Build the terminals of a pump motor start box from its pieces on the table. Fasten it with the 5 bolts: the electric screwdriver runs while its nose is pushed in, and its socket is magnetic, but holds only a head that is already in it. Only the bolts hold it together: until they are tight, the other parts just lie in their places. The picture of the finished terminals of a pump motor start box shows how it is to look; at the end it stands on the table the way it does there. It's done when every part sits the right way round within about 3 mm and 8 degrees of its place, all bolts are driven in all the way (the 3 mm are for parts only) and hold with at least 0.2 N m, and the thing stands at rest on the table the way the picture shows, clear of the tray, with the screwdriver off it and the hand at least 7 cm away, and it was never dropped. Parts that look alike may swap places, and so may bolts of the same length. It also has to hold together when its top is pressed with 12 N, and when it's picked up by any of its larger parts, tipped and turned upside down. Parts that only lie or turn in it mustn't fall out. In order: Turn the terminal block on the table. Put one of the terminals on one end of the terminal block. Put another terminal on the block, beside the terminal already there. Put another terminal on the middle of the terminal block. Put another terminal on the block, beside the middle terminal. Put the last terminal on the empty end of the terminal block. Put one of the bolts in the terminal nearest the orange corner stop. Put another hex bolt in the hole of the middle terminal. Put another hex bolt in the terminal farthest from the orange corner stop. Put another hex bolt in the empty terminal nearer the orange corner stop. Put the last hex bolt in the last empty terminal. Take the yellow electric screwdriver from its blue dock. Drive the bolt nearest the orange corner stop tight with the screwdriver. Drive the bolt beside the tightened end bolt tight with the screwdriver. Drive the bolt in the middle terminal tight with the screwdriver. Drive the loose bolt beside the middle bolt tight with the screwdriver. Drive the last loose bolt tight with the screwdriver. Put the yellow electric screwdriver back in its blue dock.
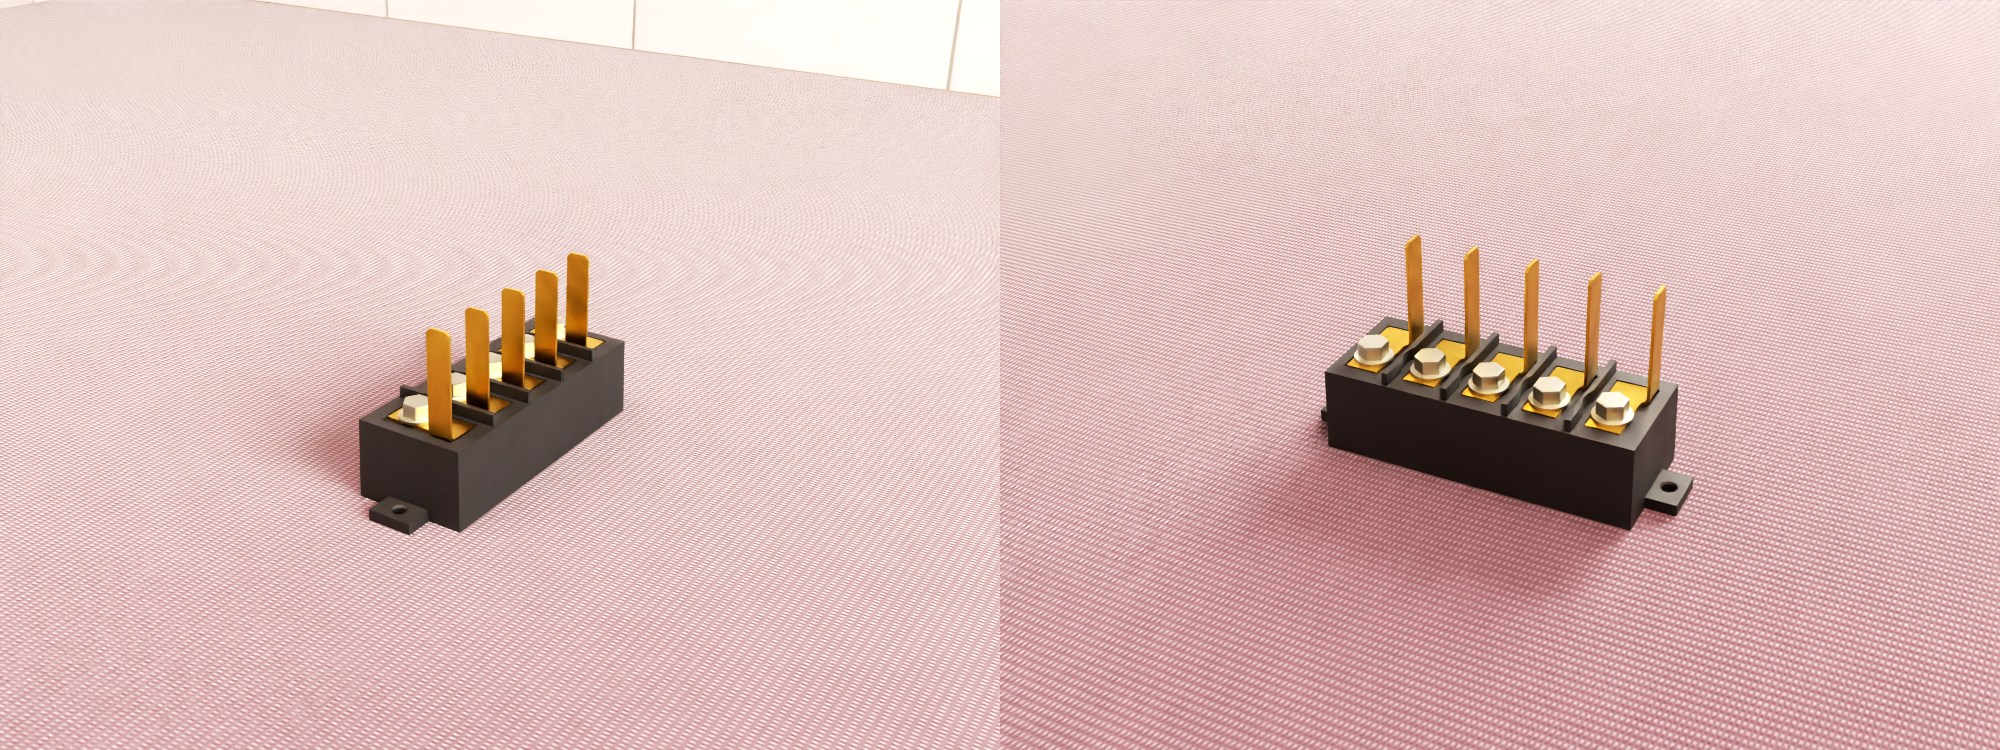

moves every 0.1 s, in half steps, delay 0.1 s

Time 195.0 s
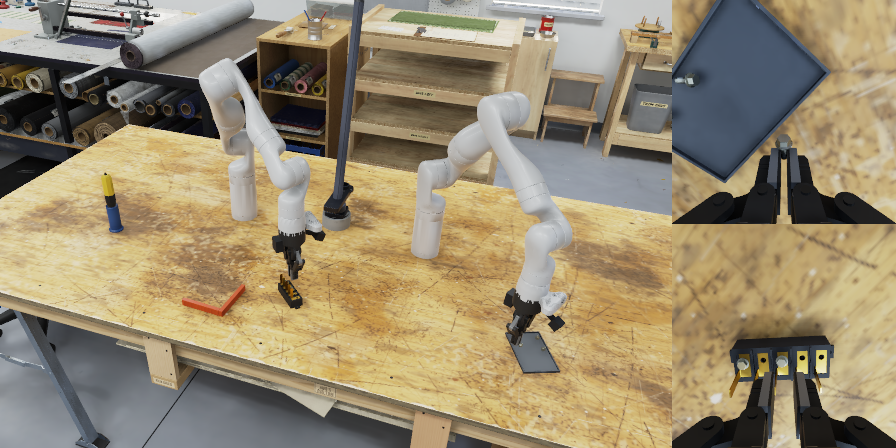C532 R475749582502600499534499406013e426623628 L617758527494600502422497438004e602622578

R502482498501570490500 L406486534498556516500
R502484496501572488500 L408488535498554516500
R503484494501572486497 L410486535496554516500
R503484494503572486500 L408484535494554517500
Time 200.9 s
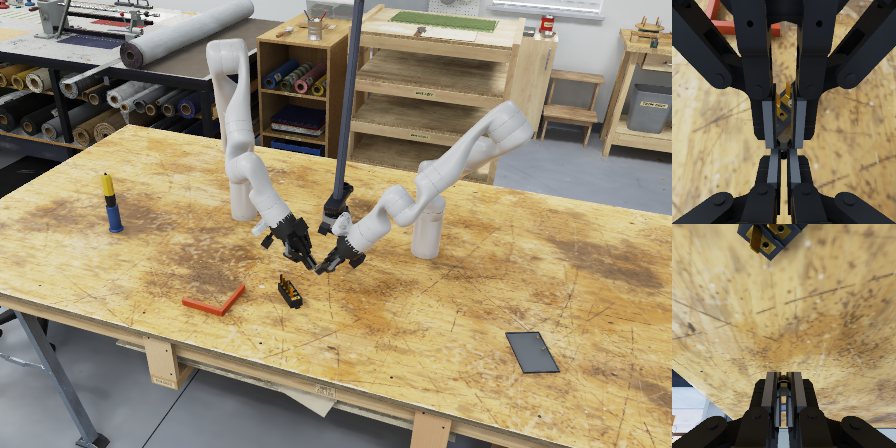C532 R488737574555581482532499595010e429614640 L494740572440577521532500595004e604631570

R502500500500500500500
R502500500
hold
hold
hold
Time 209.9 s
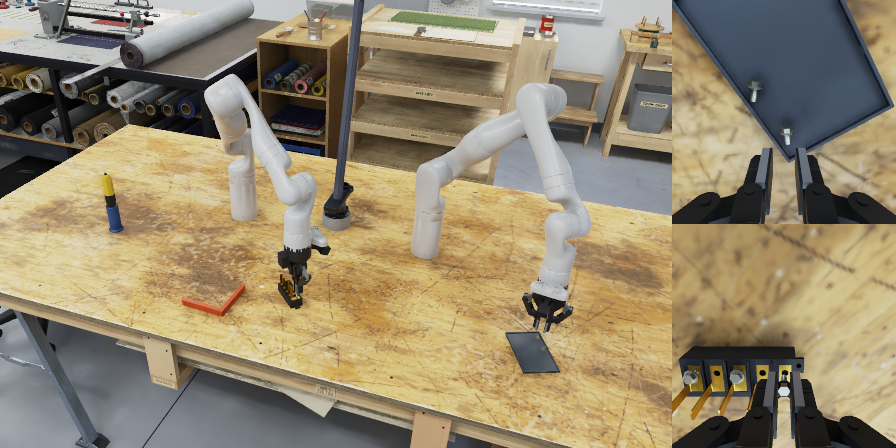C532 R479758574500600500545500411008e431634618 L644763542505600498413505549016e628623592

L484516482488492479500
L489516489491494485500
L497514494
L498512498
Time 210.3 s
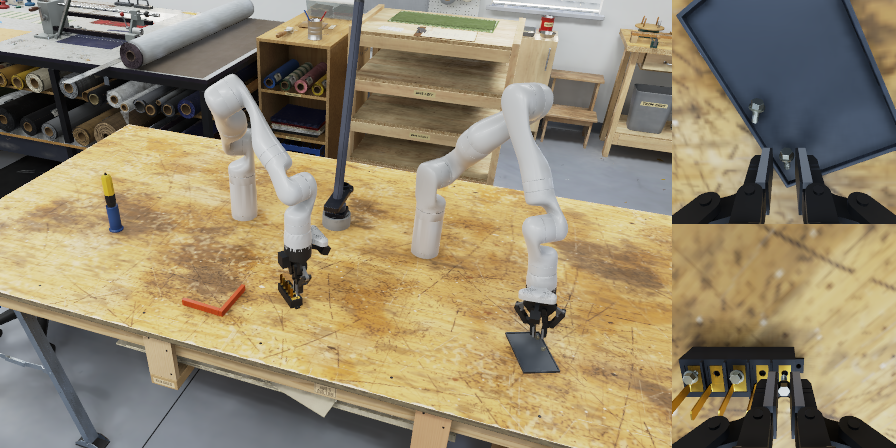C532 R479758574500600500545500411008e431634618 L642766539515599492412517544016e618622587

L498510500
hold
hold
hold
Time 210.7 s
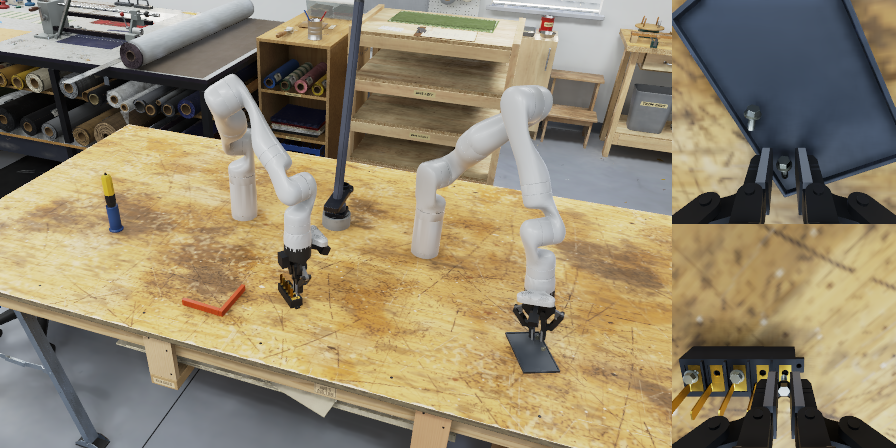C532 R479758574500600500545500411008e431634618 L642768539515599492412517544016e618622586

L500498500500500500493
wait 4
L500500500500500500497
L496498498
L490496495
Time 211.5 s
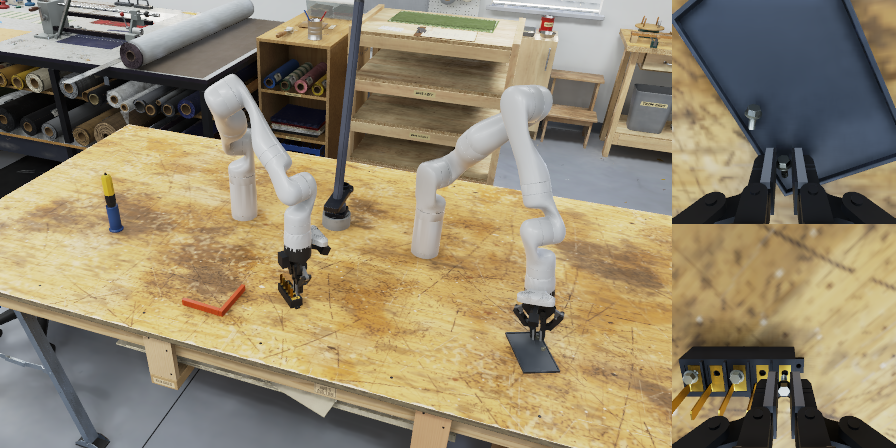C532 R479758574500600500545500411008e431634618 L642767539515599492412517544011e618622586

L485496490
L481498490
L483500490
L489502493
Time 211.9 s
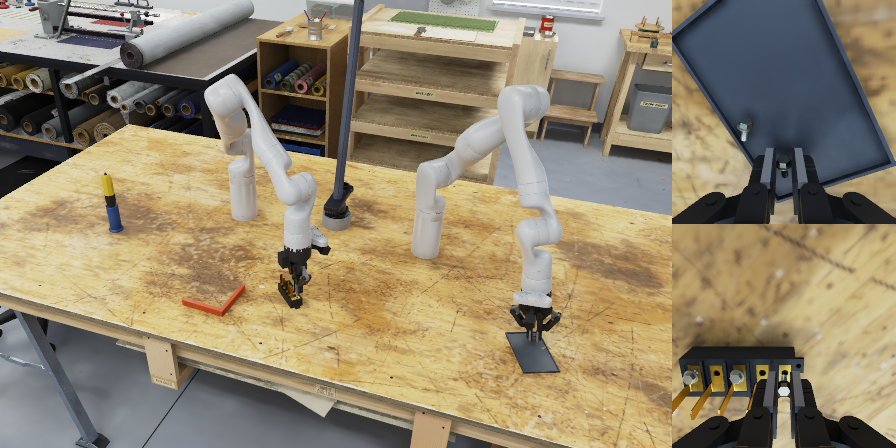C532 R479758574500600500545500411008e431634618 L638767537515599492412517544011e615622584

L496504496
L498504500
L502502500498500500505
hold
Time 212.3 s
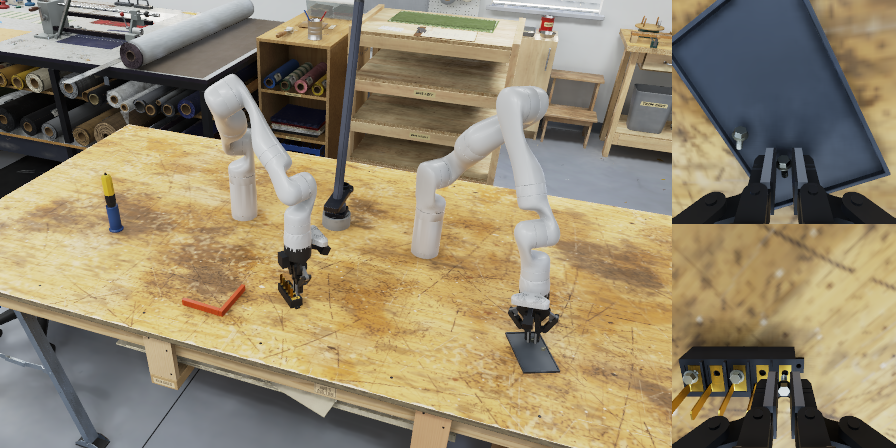C532 R479758574500600500545500411008e431634618 L638767536515599492412517544011e615622584

hold
hold
L498498500
L500494500
L502488500502500500500
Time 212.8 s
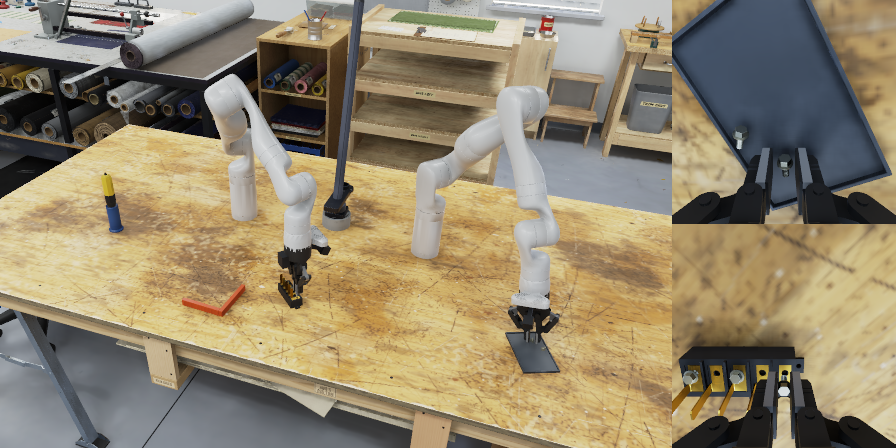C532 R479758574500600500545500411008e431634618 L638767536515598492412517544016e615622584

L504482504504500504500
L505482509507500513500
L512486515510500519500
L512494517512500521495
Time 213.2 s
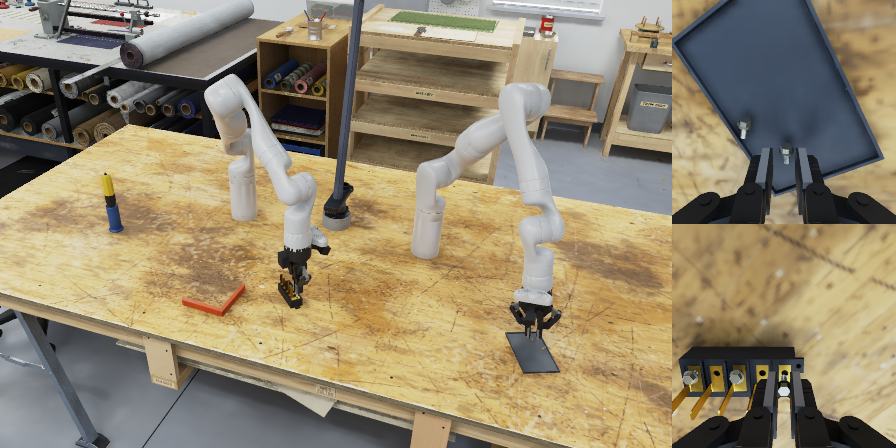C532 R479758574500600500545500411008e431634618 L639763538510599495411511545016e622622589

L509498513508500517500
L503500506503500510500
hold
hold
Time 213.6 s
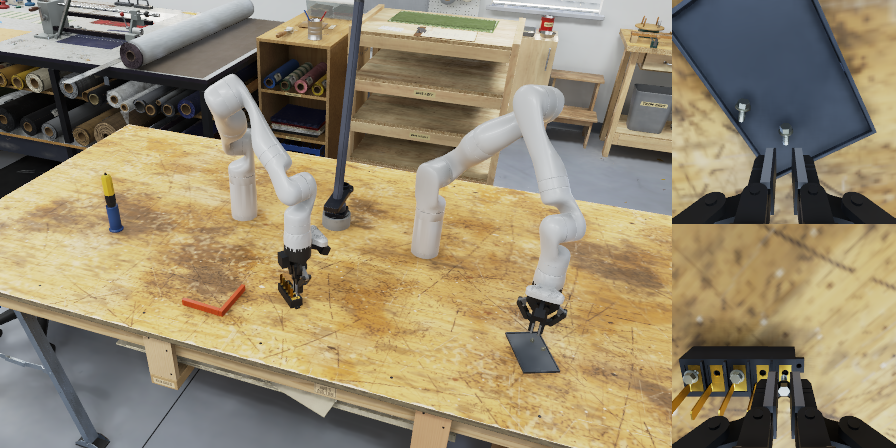C532 R479758574500600500545500411008e431634618 L640763540500600500411500545011e628624591

hold
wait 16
L498504500
R500504498 L498510500
R502508498 L498516500
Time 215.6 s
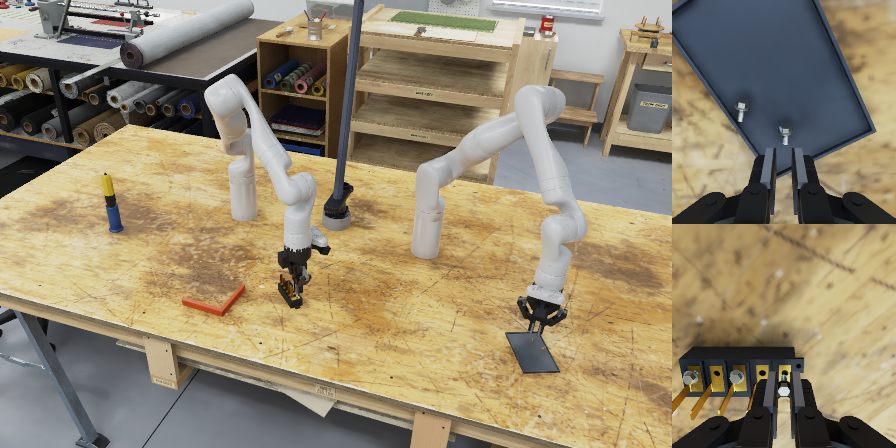C532 R479758574500600500545500411008e431634618 L640763540500600500411500545011e629624590

R502508500 L500518498500498500500
R500506500500500500506 L500518498
R498506500 L500514500
L498508500
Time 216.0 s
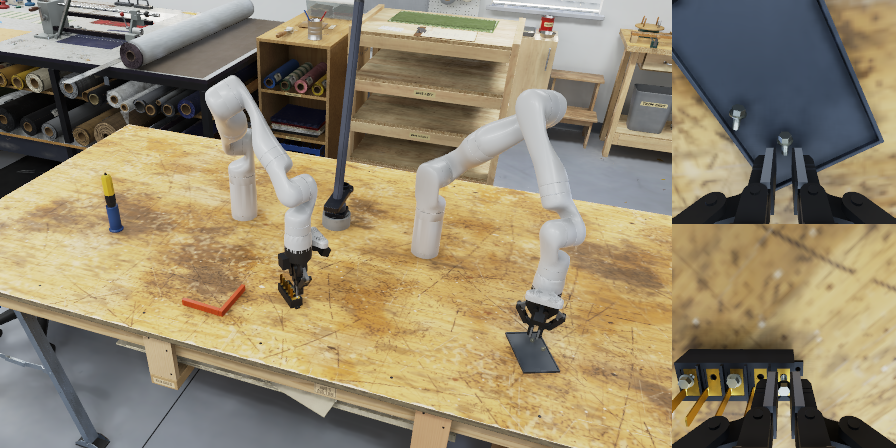C532 R479759574500600500545500411008e431635617 L640767540500600500410500544011e629626588

hold
R500500500
L502500500500500500489
hold
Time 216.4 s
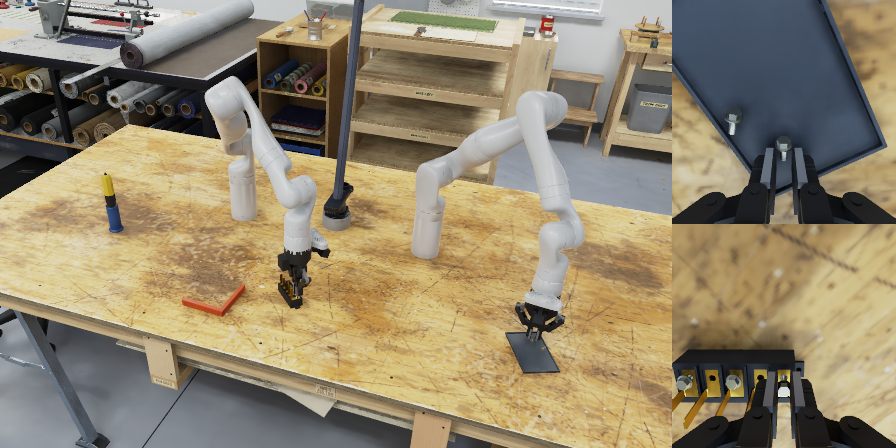C532 R479760574500600500545500411008e431635617 L640768540500600500410500544011e629626588

hold
hold
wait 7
R500502500
R500504500
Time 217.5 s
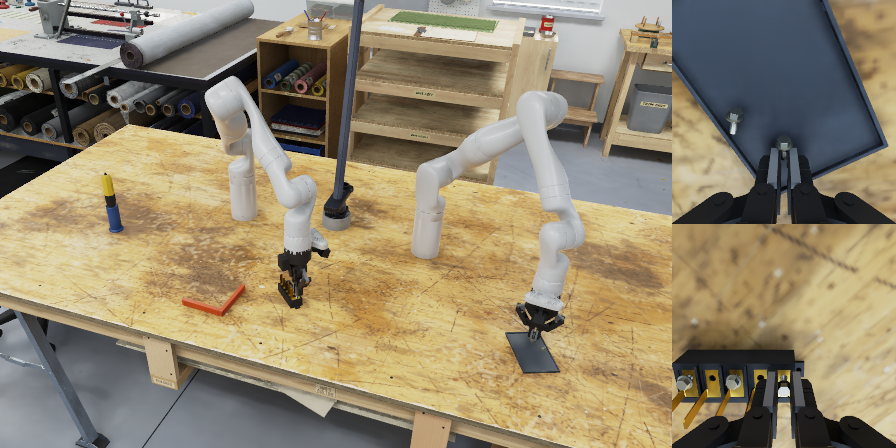C532 R479760574500600500545500411008e431635617 L640768540500600500410500544004e629627588

R500508500
R500510500
hold
R500502500500500500515
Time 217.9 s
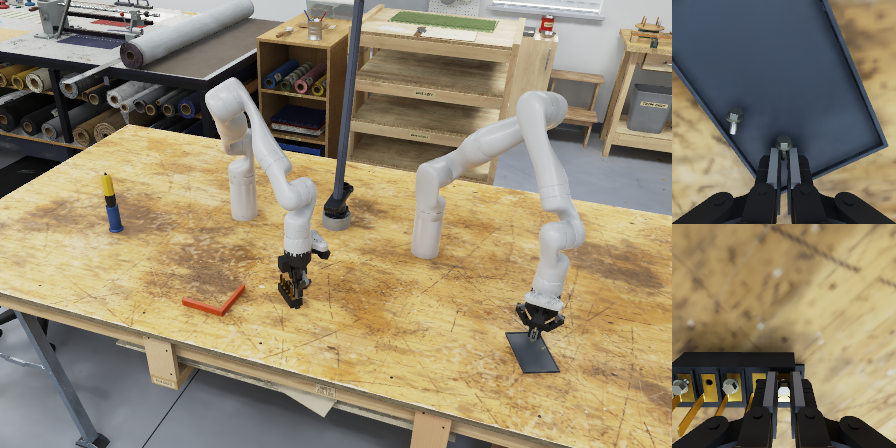C532 R479761574500600500545500411008e431636616 L640768540500600500410500544004e629627588

R500500500500500500505
hold
hold
hold
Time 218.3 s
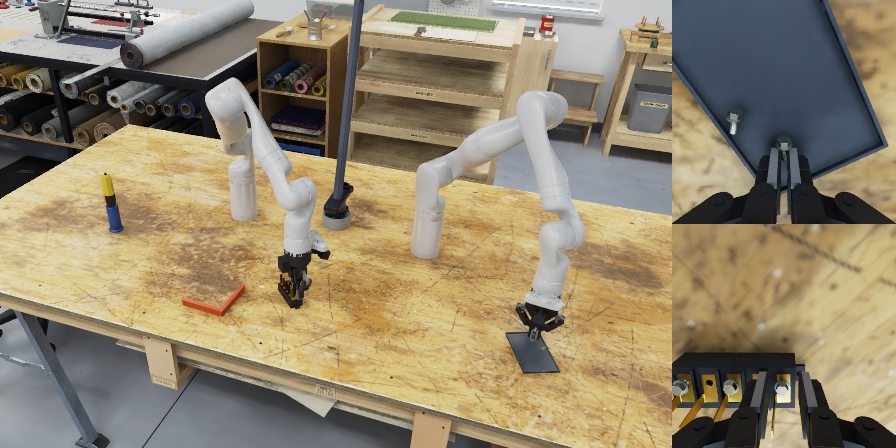C532 R479761574500600500545500411013e431636616 L640768540500600500410500544004e629627588

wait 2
R500498500 L500498500
R500494500 L498494500
R500484498 L498480500
R502472498 L496468502500502500500
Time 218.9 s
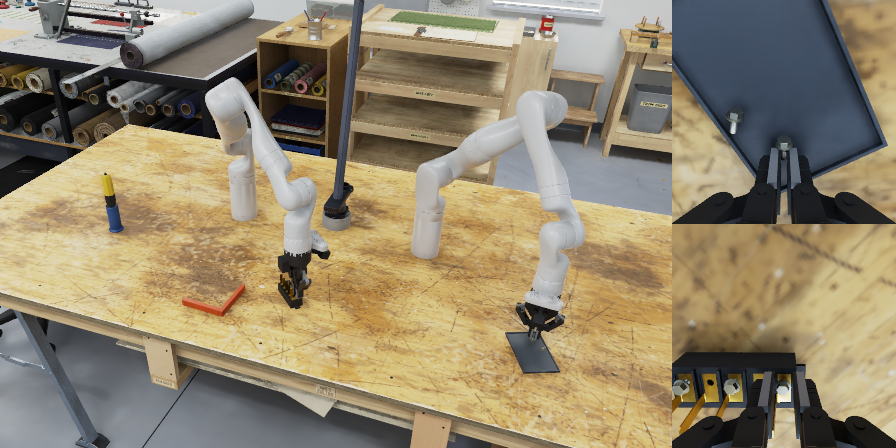C532 R479761574500600501545500411013e431635617 L640767540500600500410500544004e629626589

R502462498 L483462504502506502500
R502456500500502500500 L465464508504510504500
R500456500498514498500 L440468514503516508500
R500460502498528496500 L422478520503522510500
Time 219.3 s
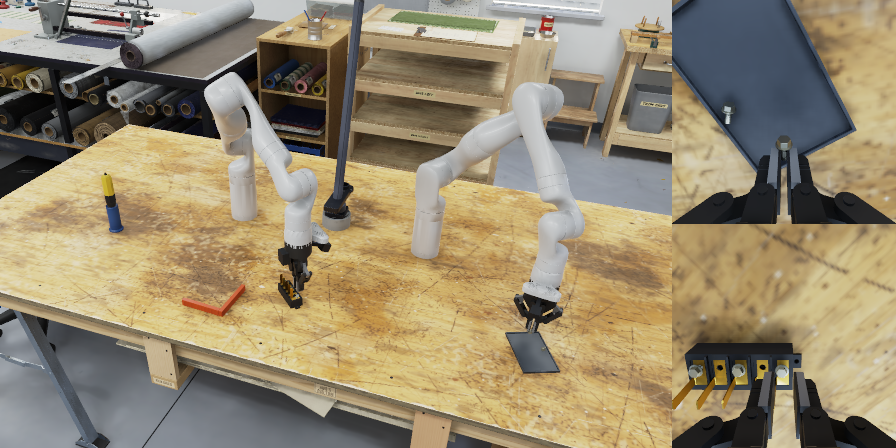C532 R479752574501600500543500410013e430630621 L635759541498600501413498549004e626621593

R500470502501546494500e505470529 L407486523503526512500
R500476500501562490504e524462539 L400486518503528514500
R502482502501570488500 L400486518502528516500
R500484500501572488500 L404488518501528514500
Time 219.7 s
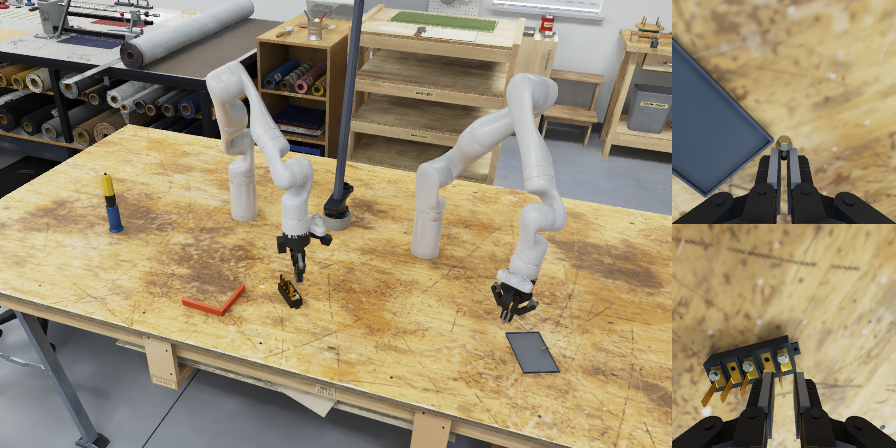C532 R480746574506600499507498400014e433624628 L615756545489599504425490565004e623618595

R498484500501572488497 L405488520501526514500
R500484502503572486500 L403486522500526516500
R500484504506574484500 L403488524500526516500
R500484504508574485500 L403488522498526516500
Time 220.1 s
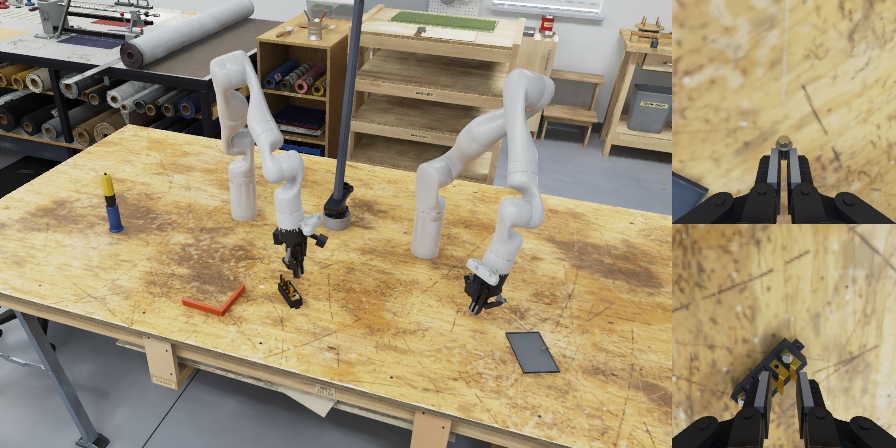C532 R479743574514599496455502411015e432619633 L594753550480598507440482578004e621617596

R502482502510574485500 L403488522498528516500
R502486502512574483500 L403488524496528516500
R500484500514576483500 L399490524496526518500e505508488
R498484502516576484500 L399488522496526518500
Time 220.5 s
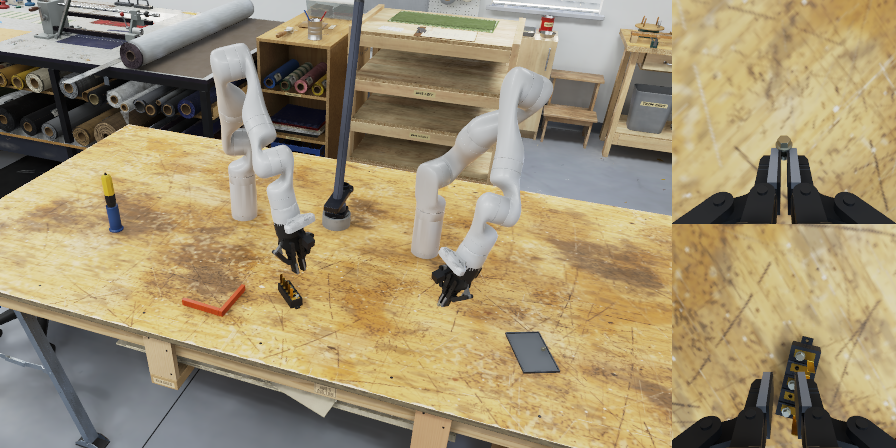C532 R480739575522597493415516449015e432615638 L573750555472595510460479589004e620617595

R502482502516574482500 L399486520496526518500
R502484504518574482500 L399486522494526517500
R500484502518576482500 L399486522494526517500
R502482500520574480500 L401484520492526519500
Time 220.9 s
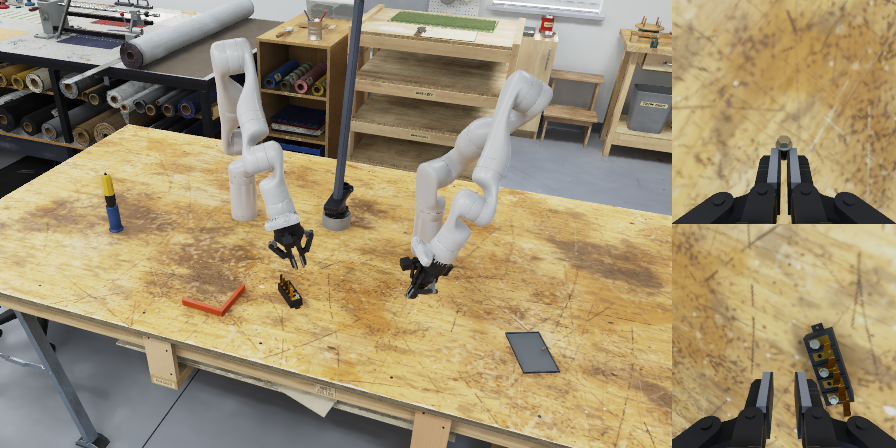C532 R480736575530595490405531504015e432612643 L552748560462592513480478596004e619619590

R500486502522572478500 L403484520492526519500
R498484500524572478500 L401488520492526519500
R500484500526572479500 L399490520492524519500
R502484502528570479500 L397488520490524519500
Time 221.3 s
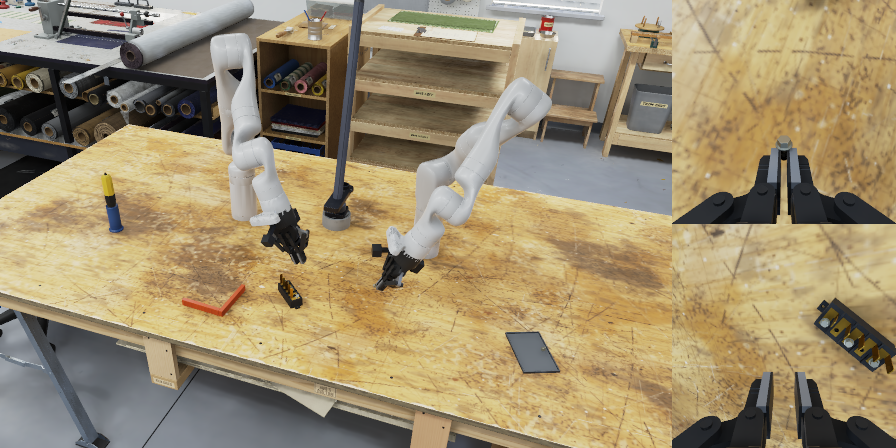C532 R479732575539591487428539557015e431610646 L531745564453587516502482598004e616624583

R504482502529570477500 L397484522488524519500
R502482502531570477500 L399482522488524519500
R500486502533568477500 L403484522490522519500
R502484502533566475500 L410486519490520517500
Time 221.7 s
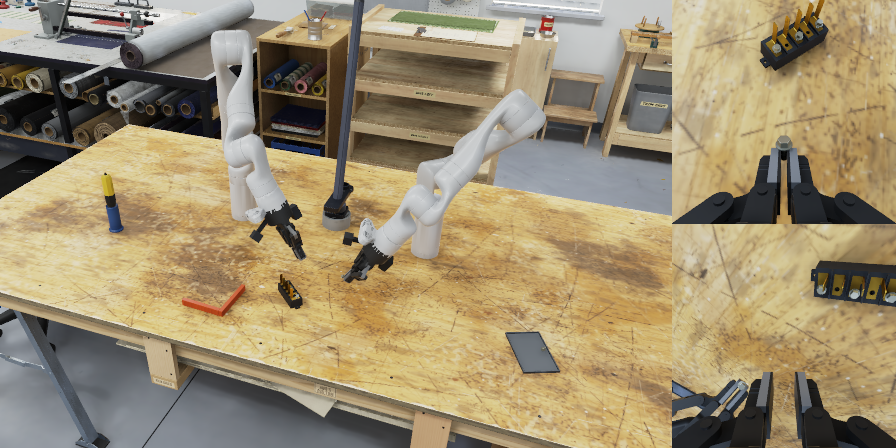C532 R480729576546587484474530592015e431609648 L509741568445582519521492597004e610629574

R502486500533564475500 L426490514490516515500
R502492500533558477500 L449492509493510511500
R506502499526546483500 L473496505497506506500
R514514497517530488500 L488498501
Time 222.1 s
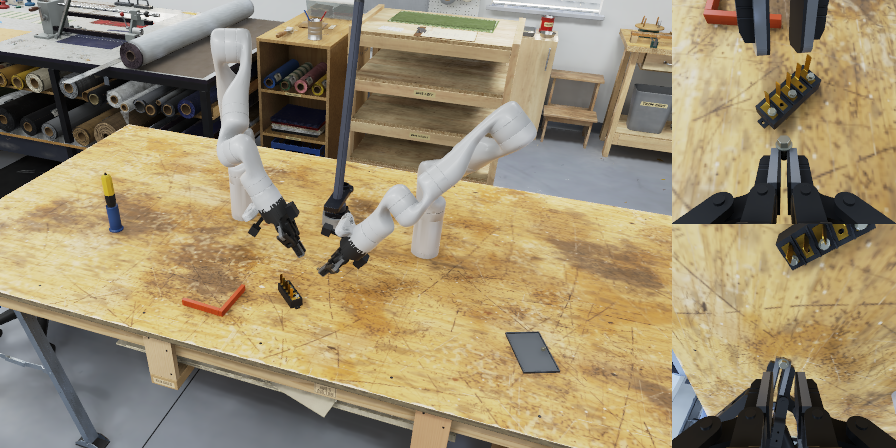C532 R480727576553583482522508597015e431608649 L495740572440577521532500595004e605632569

R523524496511516493500 L498500500500500502500
R523528494504508496500e516514478
R519524494
R510518497
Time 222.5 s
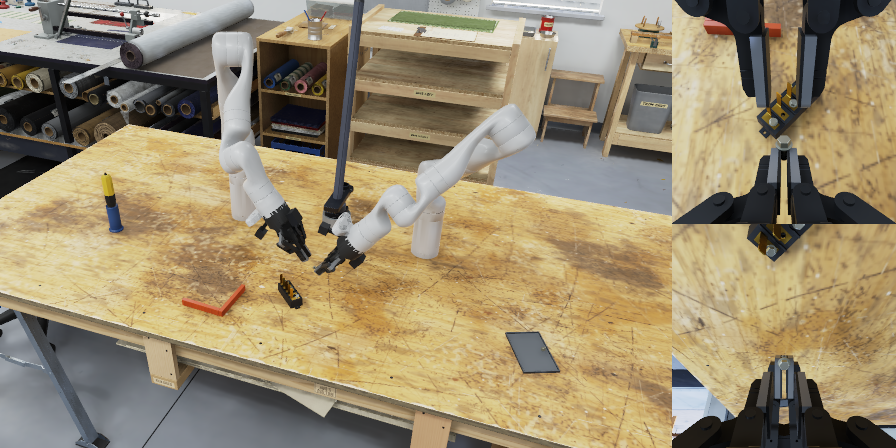C532 R485732575555581481533500594015e434611645 L494739572439577521533500595004e606633569

R506508497
hold
hold
hold
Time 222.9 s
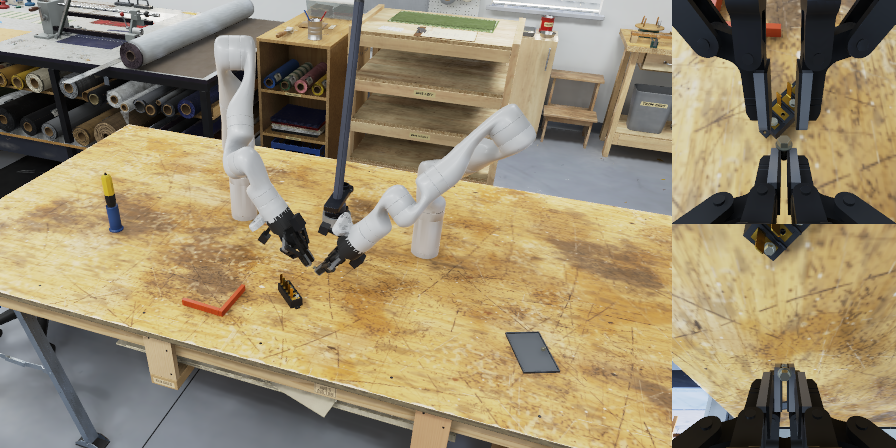C532 R486733574555581481533500594015e434612644 L494739572439577521532500595004e606633569

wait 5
R502502500
R504508500
R508514499500500498500
R508516497
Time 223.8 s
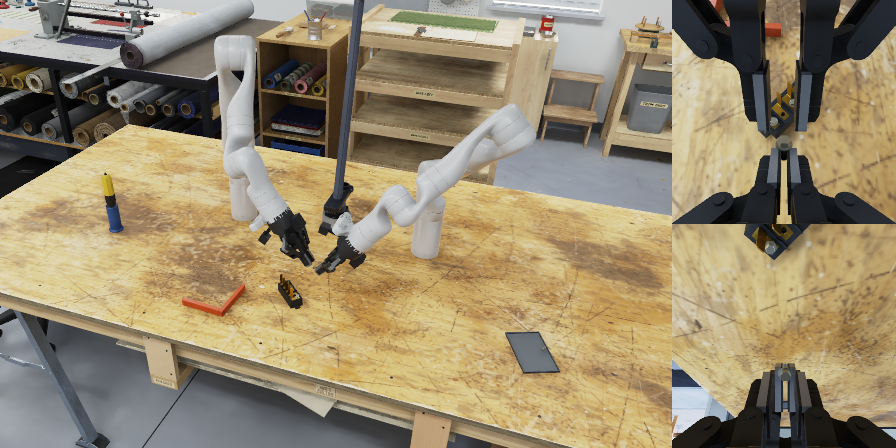C532 R486734574555581481533500594015e434612643 L494739572439577521532500595004e606633569

R506512497
hold
R502502500
hold
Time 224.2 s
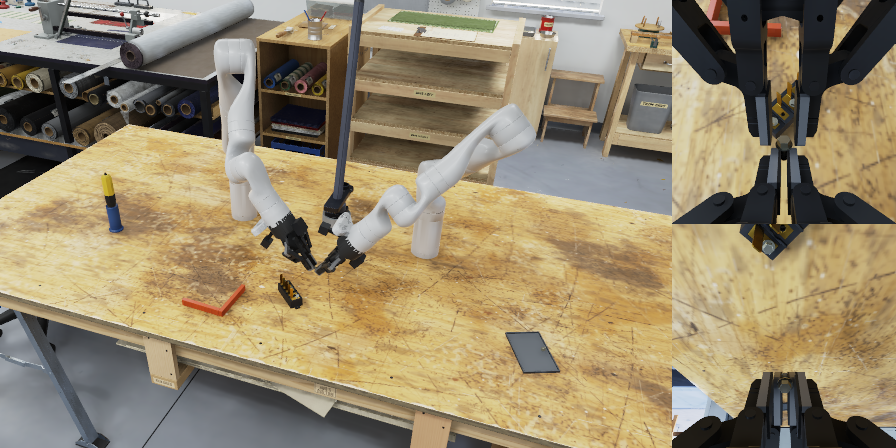C532 R487736574556581481533500594015e434613641 L494739572439577521532500595004e606633569

R500500500498500500495
hold
hold
hold
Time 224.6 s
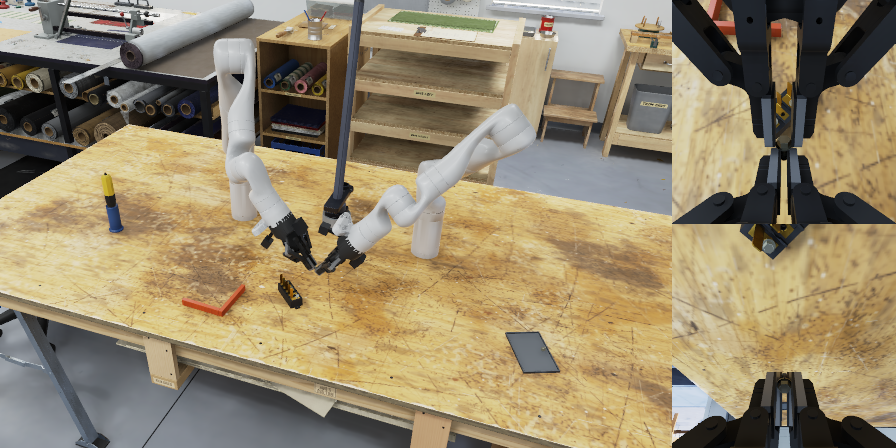C532 R487736574556581480533501594010e434613641 L494739572439577521532500595004e606633569

hold
R502502500
R502504498
hold
R502504500
R502502500500500500490
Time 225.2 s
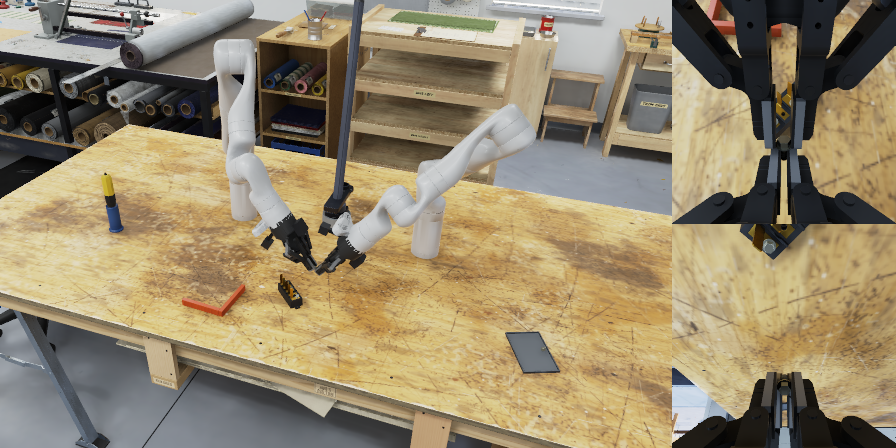C532 R488737574556581480533501594010e434613641 L494739572439577521532500595004e606633569

hold
hold
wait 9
L500500500500500500514
L500500500500500500505
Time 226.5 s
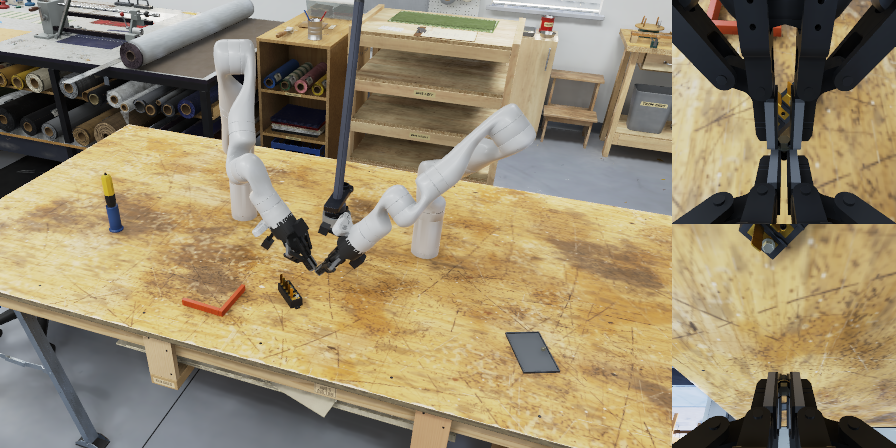C532 R488737574556581480533501594008e434613641 L495740572439577521532500595004e606633569

hold
hold
hold
L502498498
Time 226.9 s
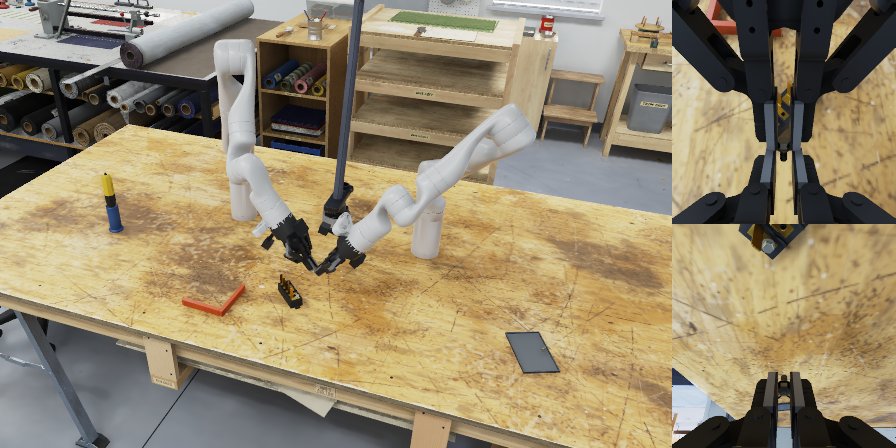C532 R488737574556581480533501594008e434614641 L494739572439577521532500595011e606632569

L502496498
L508486497
R500500500500498500500 L517476496
R498502502496492504500 L529470489502498498500
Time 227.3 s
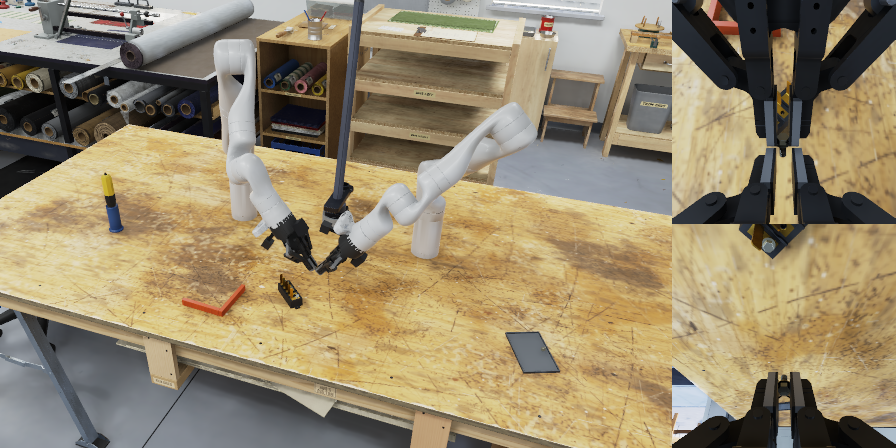C532 R488737574556581480532501595008e434613641 L496737571439577520532500595011e608631571

R496504502491484507500 L539468488504494496500
R496504504481468512500 L554476483513482491500
R493504505472454519500 L564488483524468486500
R491506507467442523500 L579504476532454479500
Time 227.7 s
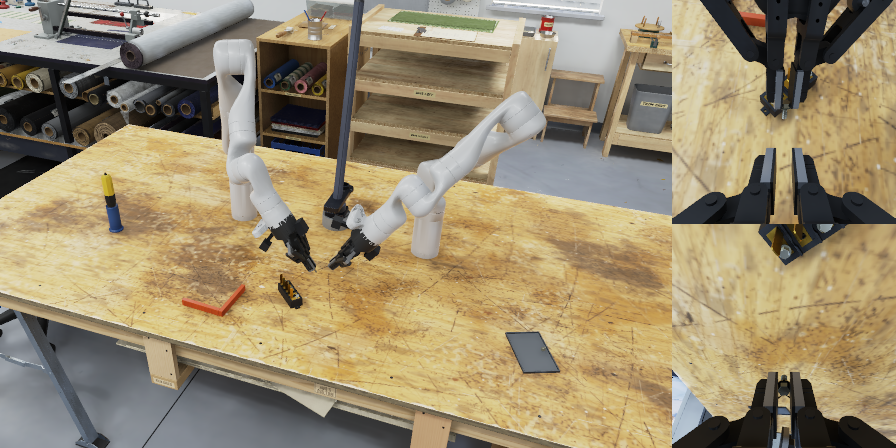C532 R487738575553583482510515598008e434613641 L507732568441579520519490598011e614626579

R491506507465436525500 L589514475537444476505
R489508507467434527500 L593518473539438474500
R489506509467432525500 L591520477539434474500
R491506511469430525500 L591520475535434473500
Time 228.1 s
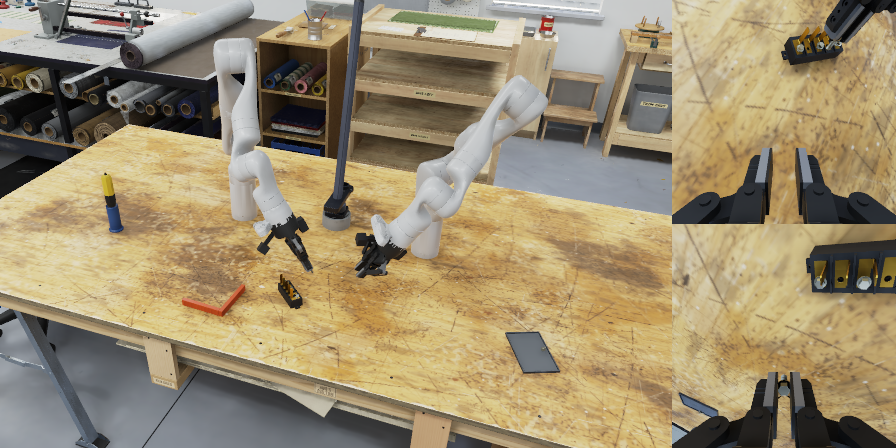C532 R485739576545588484459536584008e434613642 L526735562448584517472464589016e615619588

R487510509471430523500 L593522475535434473500
R491508509473430523500 L595522476533432473500
R487510509473430523500 L593522477533432475500
R491510509476428522500 L589522475529432475500
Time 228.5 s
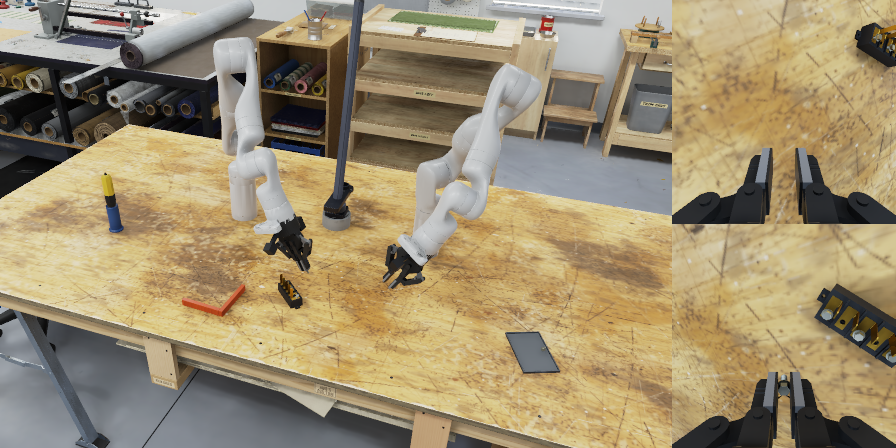C532 R483741578537592487418539543008e434613642 L546739557456588515428455552016e611614594

R489510509478430520500 L589522473527432475500
R489510509480430520500 L587520475525432476500
R491508509482430520500 L589522477524432478500
R491506507484430518500 L586520481522434478500
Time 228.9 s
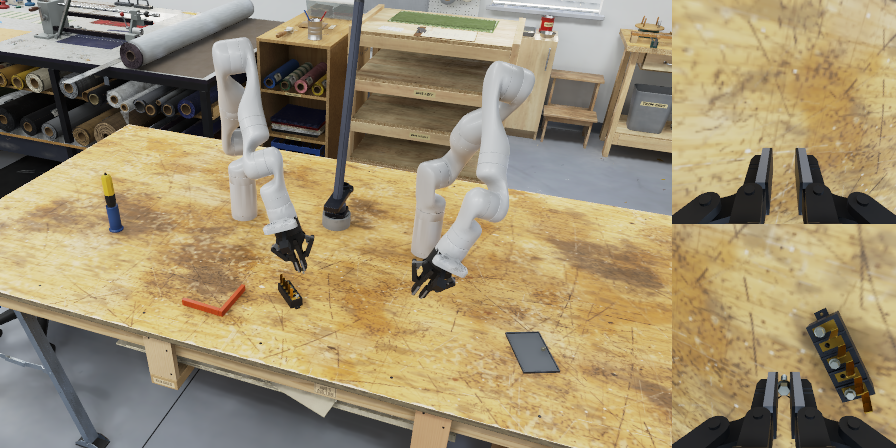C532 R480743580529595490405528489008e433613641 L565744552464592512407463500016e607612594

R489506507484430516500 L587520479520434478500
R487508509486432517500 L585518479518432480500
R489508507488432517500 L585520477518432482500e495508485
R491508507490430517500 L587520475516432482500
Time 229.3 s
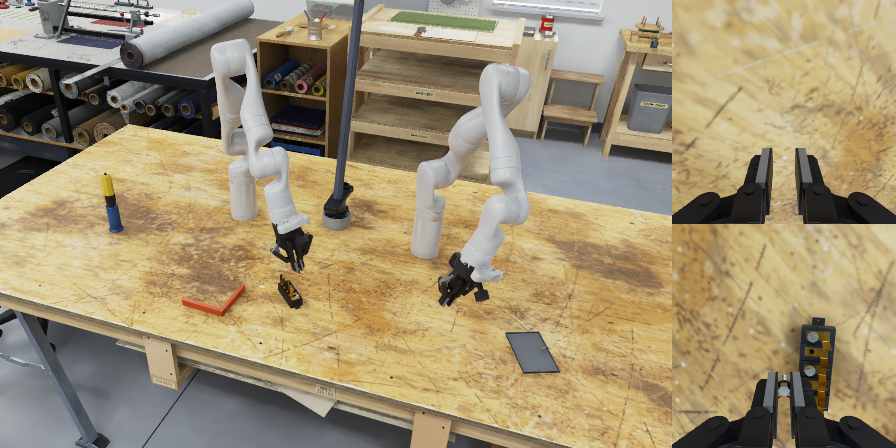C532 R478745582521598493421513440008e432615639 L584748547471595509416480450016e605613592

R491508507490430515500 L587520477516432482500
R491508509492430515500 L585518479514432481500
R489508509493430513500 L583518478512432481500
R489508509495430514500 L583516478510430483500
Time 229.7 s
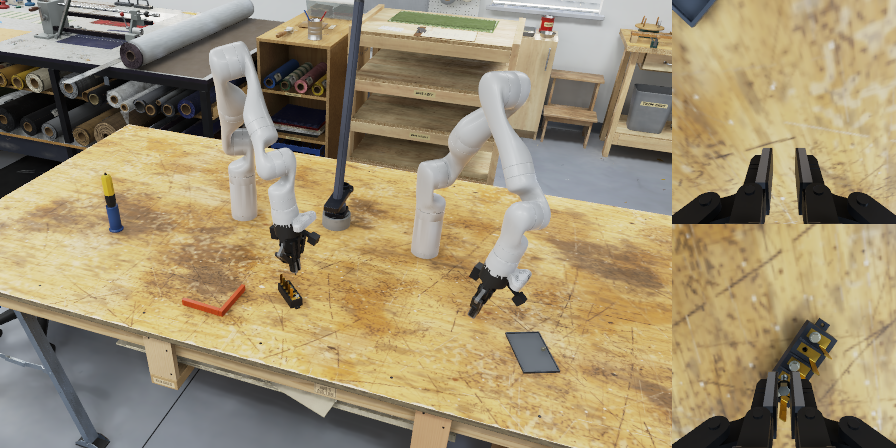C532 R476746584513599495461501408008e431616637 L602752543480598507450496413016e604615588

R489508509497430514500 L581516478508430485500
R491506507499430514500 L585518479508430485500
R489508507499432512500 L583520478508430485500
R491512507501436510500 L585520479506430484500
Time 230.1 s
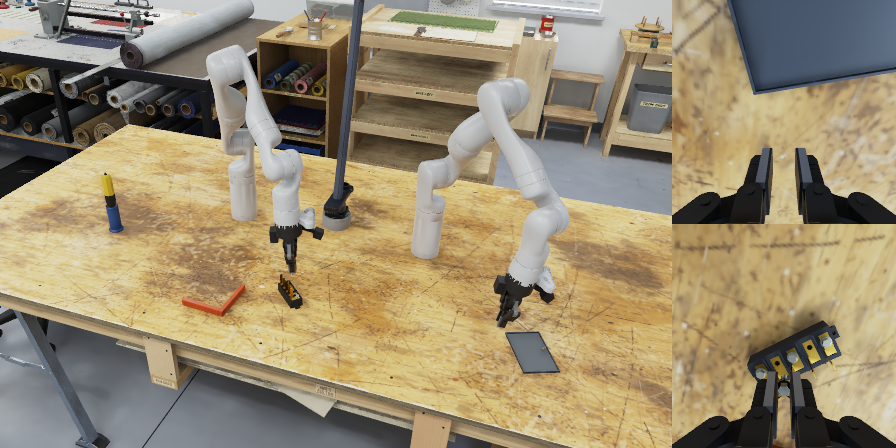C532 R474748585505600498512497401008e430619633 L620756538488599504500505400016e603620582

R493516505501444510500 L585518479501430486500
R496522504501460508500 L585520479501430486500e505526470
R498530504502474504500 L584518481499430486500
R498536502502486502500 L570514481499440488500
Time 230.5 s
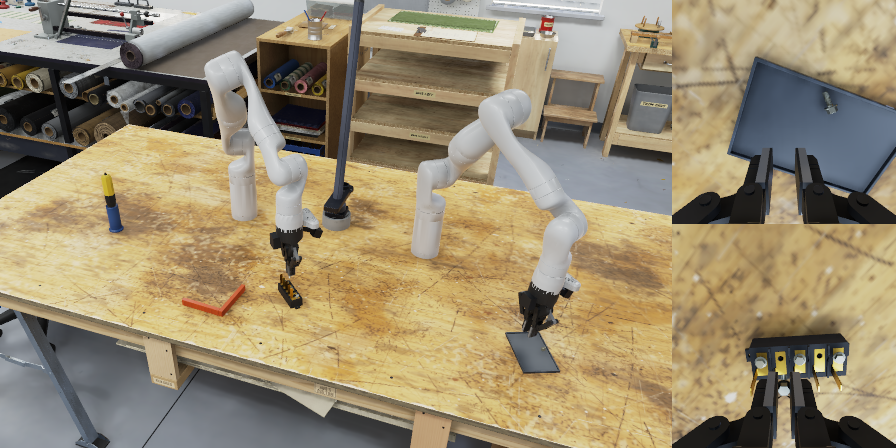C532 R473753586500600500543500410008e430622629 L638760533496600501551503414016e603625575

R500532500 L554512485499454492500
R500524500 L531508491498474496500
R500512500 L516504498498488498500
L506500499
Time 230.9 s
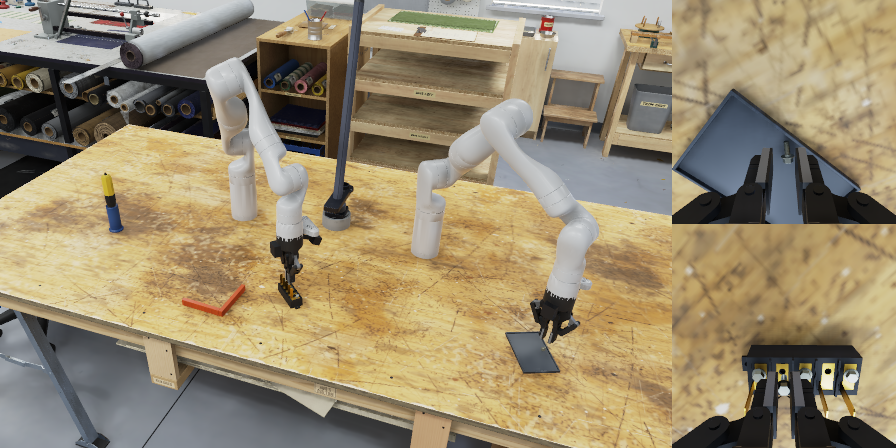C532 R473758586500600500545500411008e431625626 L646761531500600500569500428016e604629572

hold
hold
R500500500
hold
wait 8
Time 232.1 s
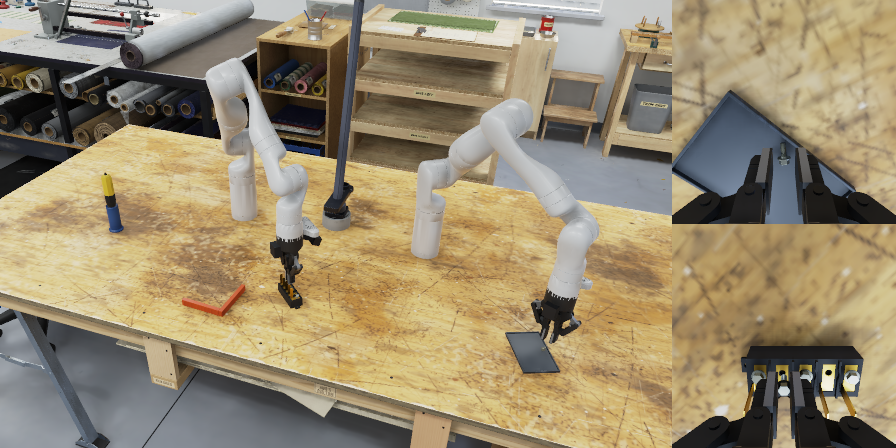C532 R473758586500600500545500411008e431625626 L646761531500600500569500428016e604628572

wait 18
L498502498500498498500
L494504495496496496500
L487508491491494489500
L482512484484490482500
L480516484484490482500
